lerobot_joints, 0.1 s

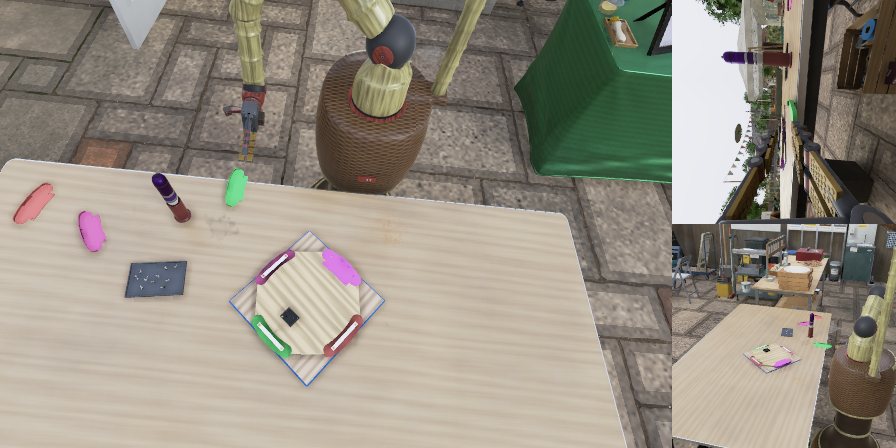R joints 109 47 52 78 67 88 88, 160 -403 29, 100 6 -5, -4 -7 -100, 24. Torso joints 209. Base. Camera 854 -136 959, -45 4 -89, -7 99 8
{"j1.pos": 109.3, "j2.pos": 47.4, "j3.pos": 51.9, "j4.pos": 77.8, "j5.pos": 67.0, "j6.pos": 88.3, "j7.pos": 88.4, "grip.pos": 18, "t1.pos": 209.0, "forward.pos": 0.0, "left.pos": 0.0, "turn_left.pos": 0.0}

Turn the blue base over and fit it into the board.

{"j1.pos": 109.6, "j2.pos": 50.4, "j3.pos": 52.9, "j4.pos": 76.5, "j5.pos": 70.3, "j6.pos": 89.6, "j7.pos": 85.5, "grip.pos": 18, "t1.pos": 209.0, "forward.pos": 0.0, "left.pos": 0.0, "turn_left.pos": 0.0}
